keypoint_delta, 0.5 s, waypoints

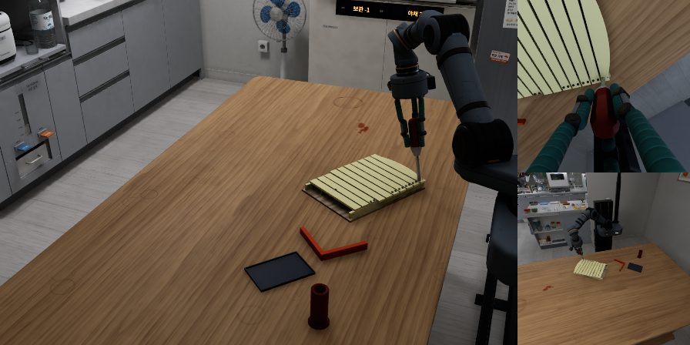R 441 795 1583, 16 97 -20, 43 11 89, 32. Base. Camera 945, -1 49 87, 100 2 0

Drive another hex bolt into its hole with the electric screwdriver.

R487504518516493495505494471 B500500500
